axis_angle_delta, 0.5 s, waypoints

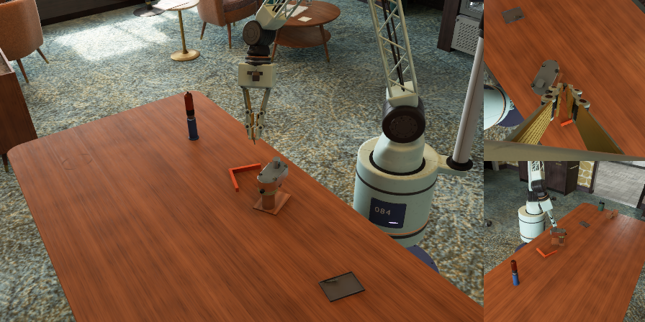R 229 -472 257, 36 5 -93, 16 -99 1, 10. Base. Camera 1588 110 1161, -74 -35 -57, -39 92 -6

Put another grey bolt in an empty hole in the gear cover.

position: -2.0 3.2 -3.3; rotation: 0.21 -0.42 0.88 34.2; gripper: 0.0
base: 0.0 0.0 0.0
